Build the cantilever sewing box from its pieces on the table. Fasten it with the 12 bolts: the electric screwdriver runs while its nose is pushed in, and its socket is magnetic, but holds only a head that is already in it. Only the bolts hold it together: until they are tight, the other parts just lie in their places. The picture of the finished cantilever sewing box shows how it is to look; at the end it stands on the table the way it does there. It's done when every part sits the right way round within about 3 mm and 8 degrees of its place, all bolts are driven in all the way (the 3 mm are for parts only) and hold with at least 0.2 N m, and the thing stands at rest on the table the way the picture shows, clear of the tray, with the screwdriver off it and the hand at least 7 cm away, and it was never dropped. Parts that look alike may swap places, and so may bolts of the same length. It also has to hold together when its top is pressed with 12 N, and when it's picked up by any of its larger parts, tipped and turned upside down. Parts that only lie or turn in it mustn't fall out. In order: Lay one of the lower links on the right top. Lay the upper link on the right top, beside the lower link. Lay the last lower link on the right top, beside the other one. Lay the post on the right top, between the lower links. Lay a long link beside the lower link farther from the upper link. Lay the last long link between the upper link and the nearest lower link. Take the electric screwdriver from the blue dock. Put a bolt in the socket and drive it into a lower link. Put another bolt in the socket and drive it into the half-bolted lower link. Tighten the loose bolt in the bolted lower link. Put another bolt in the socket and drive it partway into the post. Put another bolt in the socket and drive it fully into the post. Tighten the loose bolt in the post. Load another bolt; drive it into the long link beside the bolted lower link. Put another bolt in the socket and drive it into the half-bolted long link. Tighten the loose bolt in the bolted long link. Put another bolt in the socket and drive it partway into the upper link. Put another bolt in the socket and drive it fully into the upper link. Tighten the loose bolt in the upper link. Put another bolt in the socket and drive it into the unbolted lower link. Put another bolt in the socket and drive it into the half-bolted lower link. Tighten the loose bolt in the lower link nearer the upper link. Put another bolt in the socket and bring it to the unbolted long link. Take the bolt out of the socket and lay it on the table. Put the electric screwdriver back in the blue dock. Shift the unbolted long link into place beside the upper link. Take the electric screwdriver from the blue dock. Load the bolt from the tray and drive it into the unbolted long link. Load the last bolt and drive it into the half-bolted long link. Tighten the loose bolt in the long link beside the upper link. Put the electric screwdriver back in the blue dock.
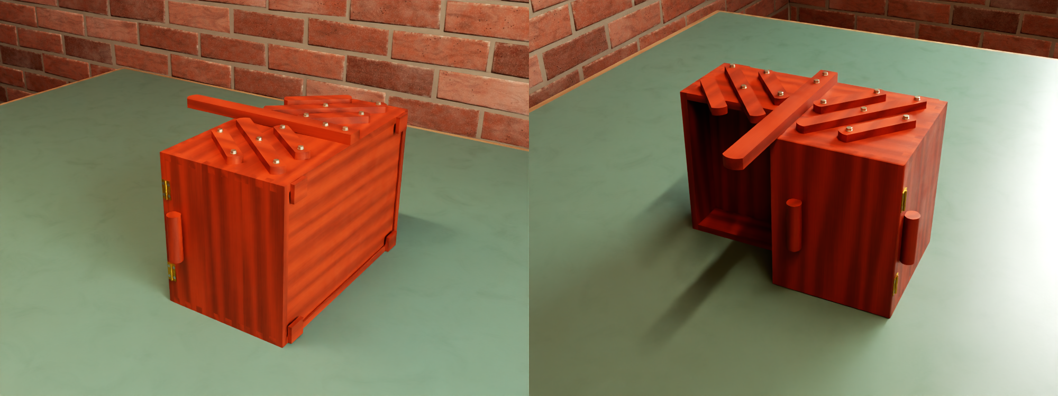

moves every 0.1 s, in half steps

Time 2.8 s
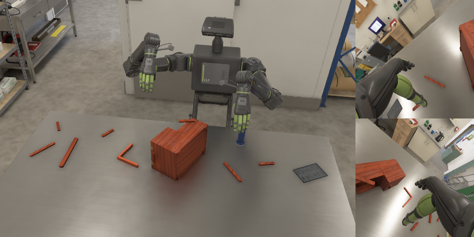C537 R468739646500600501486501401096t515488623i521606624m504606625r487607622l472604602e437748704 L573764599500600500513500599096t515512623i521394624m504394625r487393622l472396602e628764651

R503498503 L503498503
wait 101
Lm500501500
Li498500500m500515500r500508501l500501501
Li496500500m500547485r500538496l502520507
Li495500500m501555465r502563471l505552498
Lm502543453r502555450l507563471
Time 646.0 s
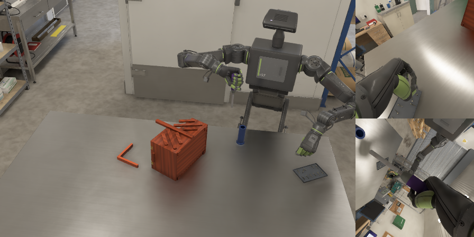C537 R578734631535522409591515539000t536563603i520535571m505534570r491531565l479538554e512745728 L651803588470594516545499589000t516458605i520449607m506455562r490457556l478458551e739768646

R472484523501500504500 L500528497
R483490514l501500500 L500522500
hold
R500496503501500502500i501509486
R501496502l501501500 L501498502499500498500
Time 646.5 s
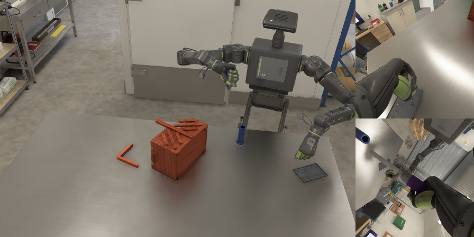C537 R572732635535523409590517539000t536563603i520535571m505534570r491531565l479537554e512744731 L651808587473596512542500591000t516458605i520449607m506455562r490457556l478458551e738770646

hold
Rr499512487
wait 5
Rl500500501
hold
Rm501509489
hold
hold
hold
Rl501500500
hold
Rm500509488l501500499
hold
hold
hold
hold
Ri502509486
Rm499509489
hold
hold
hold
Rl501501500
hold
hold
hold
hold
Rm500509489
hold
hold
hold
hold
Rl501500500
hold
Rm501509488
Rl501499500
hold
hold
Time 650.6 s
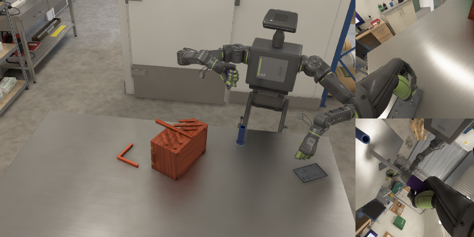C537 R572731635535523409590517539000t536563603i520535571m506534570r491531565l479538554e512744731 L651808587474596512542500591000t516458605i520449607m506455562r490457556l478458551e738770646

hold
hold
Rm500509489l501501500
hold
hold
Ri501509486r498512487
Rm499509488
hold
hold
hold
Rr499512487
hold
hold
hold
hold
hold
Rm500509489
hold
hold
Rr499512487
hold
Rm501509488
hold
hold
hold
hold
hold
Rm500509488
Ri502509486
hold
hold
hold
hold
Rm499509488
hold
hold
hold
hold
hold
hold
hold
hold
Rm500509488
hold
hold
hold
hold
Ri501509486
hold
hold
hold
Rm501509489
hold
hold
hold
hold
hold
Rm500509488
hold
hold
hold
hold
Rm499509488
hold
Ri502509486
hold
Rr499512486
hold
hold
hold
Rm500509488
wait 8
Rm501509489
hold
hold
hold
Ri501509486
hold
Rm500509488
hold
hold
hold
Rm499509489
Rr499512487
hold
hold
hold
hold
hold
hold
Rm500509488
hold
hold
Ri502509486l501500500
hold
hold
hold
hold
hold
hold
hold
Rm501509488
hold
hold
hold
hold
hold
Rm500509488
Ri501509486
hold
Rm499509489r498512486
hold
hold
hold
hold
hold
hold
hold
Rm500509488r499512487
hold
hold
hold
Ri502509486
hold
hold
Rm501509488
hold
hold
hold
hold
hold
Rm500509489
Rr499512487
hold
hold
hold
Rm499509488
hold
hold
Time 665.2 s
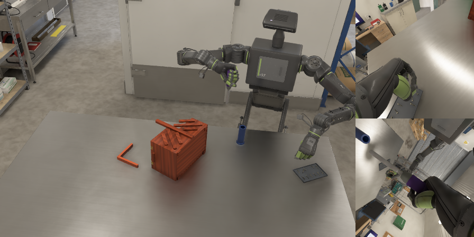C537 R572731635535523409590517539000t536563603i520535571m505534570r491531565l479538554e512744731 L651808587474596512542500591000t516458605i520449607m506455562r490457556l478458551e738770646

L510500502500506500500t503491495i502509494r500499499
Ri501509486 L522504505497512497500t503489494i502511493
L539512504496522495500t503491495i502509494m500500501r500500501l500501501
L555520507494532492500t503495498i501504497m500502504r500502504l500500503
L570526507491540492500t502503501i499496500m500503507r500501506l501502507
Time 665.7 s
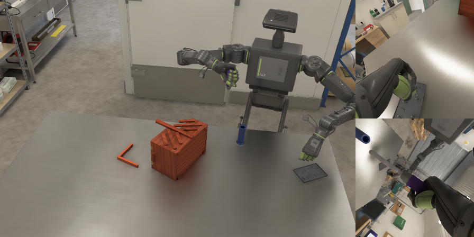C537 R572731635535523409590517539000t536563603i519535571m505534570r491531565l479538554e512744731 L659811588480597513556501583000t516458605i519449607m507456563r490457557l478458552e743768649

L582528508490546490500t502502501m500501510r500502505l501502507
Rm500509489 L589532507488550489500t501506501i499494500r500501503
L586534507491550489500r500500502l500501503
L568538506492540491500r500500502
L538540505495524494500m500500501r500500502
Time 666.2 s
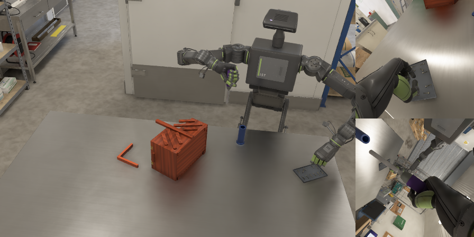C537 R573731635535523409590517539000t536563603i519535571m505534570r491531565l479538554e512744731 L681821589493599510585501553000t517464606i518442608m507457573r490459563l478461559e750766655

L517538504497510497500r500500502
L505526503r500500502
Ri502509486 L500514503
Rm501509488 L498504501r500501501
hold
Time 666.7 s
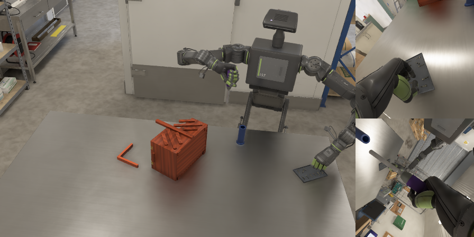C537 R573731635535523409590517539000t536563603i520535571m505534570r491531565l479538554e512744731 L683828589495599509587500549000t517464606i518442608m507457574r490459565l478461559e750768655

hold
hold
hold
hold
hold
Rm500509488
hold
hold
hold
Rm499509489
hold
Ri501509486
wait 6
Rm500509488
hold
hold
hold
Ri502509486
hold
Rr499512486
Rm501509488
hold
hold
hold
hold
hold
Rm500509489
hold
hold
hold
Rm499509489
hold
Ri501509486
hold
L500498503
L499498506
L498500507
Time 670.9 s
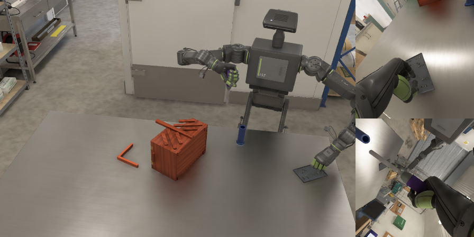C537 R573731635535523409590517539000t536563603i519535571m505534570r491531565l479538554e512744731 L683828589495599509587500549000t517464606i518442608m507457574r490460566l478461559e750768656

L496502508
Rr498512487 L496502511
Rm500509488 L496502511498500501500
L496504511t501498499i501502499
L496502511t501497498i501503498m500500497r500500497l501500497
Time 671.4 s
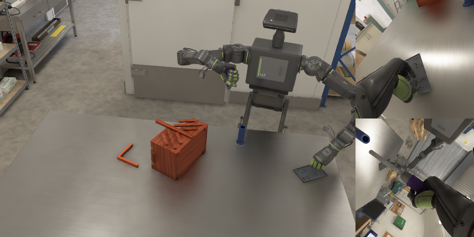C537 R573731635535523409590517539000t536563603i519535571m505534570r491531565l479538555e512744731 L682829591494599508587501549000t517464606i519442607m507457574r490460566l478461559e751768657

Rr499512487 L496502511e503494500
L496504508t500498499m500500497r500500497
Ri502509486 L496502508498500501500t500498500i500502500m500500497r500500497l500500498
Rm501509488 L495502512m500500497r500500497l500500498
L496502511t500502502i499498502m500500502r500500502l500500502
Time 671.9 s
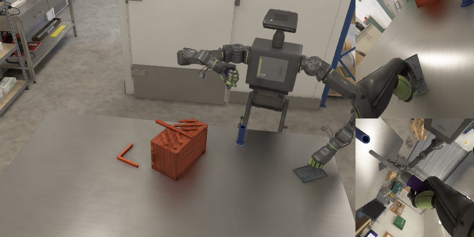C537 R573731635535523409590517539000t536563603i520535571m505534570r491531565l479538554e512744731 L681830594494599508587501549000t518461605i519446606m507457569r490460561l479461556e752767657

L495504509m500500502r500501503
L495504509500500503500
L495502509m500500502r500500502l500500502
L496502508
L496504508m499500502
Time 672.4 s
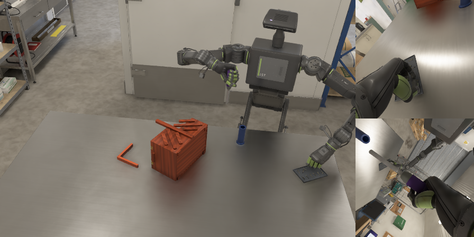C537 R573731635535523409590517539000t536563603i520535571m506534570r491531565l479538555e512744731 L680832596493599508587502549000t518463606i519443608m507457572r490460565l479461559e752768658

Rm500509489 L498506507m499499502r500499501
L501508504
L501506502
L501504502
L500504503
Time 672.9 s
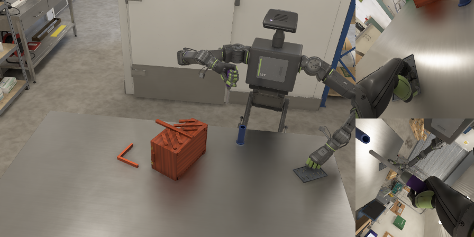C537 R573731635535523409590517539000t536563603i520535571m506534570r491531565l479538555e512744731 L679833596493599508587503549000t518463606i518443608m506456574r490460566l479461559e752768658

Rm499509488r499512487 L500498503
hold
Lt500500501
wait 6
Ri501509486m500509489
L498498501
L498496501498498501500t500501501
L499498498
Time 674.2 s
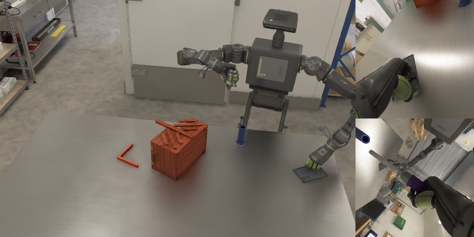C537 R573731635535523409590517539000t536563603i519535571m505534570r491531565l479538555e512744731 L679833597492599508587503550000t518463607i518443608m506456574r490460566l479461559e752768658

L503500497
Rm501509488 L503500497
L503500497t499501500
L502500496
L502500496
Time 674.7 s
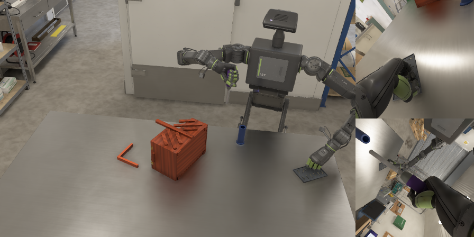C537 R573731635535523409590517539000t536563603i519535571m506534570r491531565l479538555e512744731 L680834595492599507587503550000t517463607i518443608m506456574r490460566l479461559e752769658

L503502497t500499500
L503502500
Ri502509486
Rm500509488 Lt500496500i500505500
L500502503
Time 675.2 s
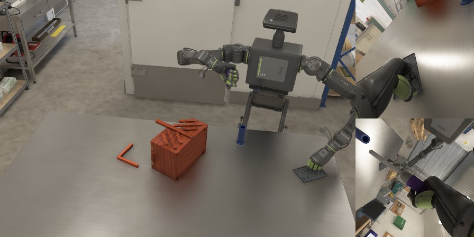C537 R573731635535523409590517539000t536563603i520535571m506534570r491531565l479538555e512744731 L680834595492599507587503550000t517461606i519445608m506456574r490460566l479461559e751769658

hold
Lt500501500i500501500
Lt501499499i501502499m500500499r500500499
Lt501498498i501503498m500500497r500500497l500500498
Rm499509489
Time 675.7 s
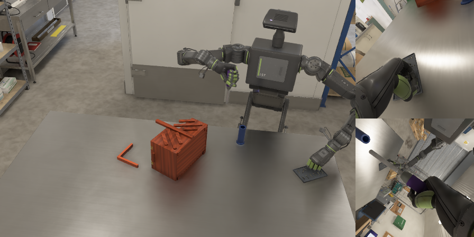C537 R572731635535523409590517539000t536563603i520535571m506534570r491531565l479538555e512744731 L680834595492599507587503550000t518460605i520447607m506456572r490460564l479461558e751769658

Lt500497499m500500497r500500497l501500497
Rr499512486 Lm500500497r500500497
Lm500500497l500499498
Li500503499m500500497r500499498l500499498
Lt501496498i500504498m500500497r499499498
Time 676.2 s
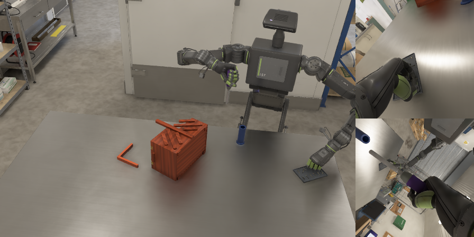C537 R573731635535523409590517539000t536563603i520535571m505534570r491531565l479538555e512744731 L680834595492599507587503550000t517460605i519447607m506456568r490459560l479460555e751769658

Ll500499498
Lt501495498i501505498m500500497r500499498l500499498
Rm500509488 Lt501497499i501503499r500499498
Lm501500500r500499499
Lm500500501
Ri501509486
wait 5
Rm501509489
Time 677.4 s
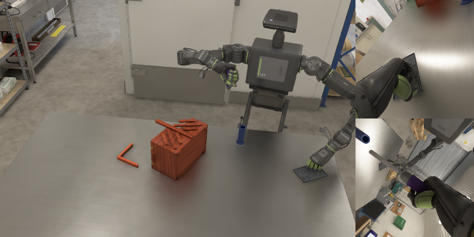C537 R573731635535523409590517539000t536563603i519535571m505534570r491531565l479538555e512744731 L680834595492599507587503550000t518460606i520447607m506456566r490458558l478459553e751769658

L501498502
L501494502
L501486502t501496498i500504498
L500478503t501495497i500505497m500499499r500500499
L497464505500510497500m500499498l500500499
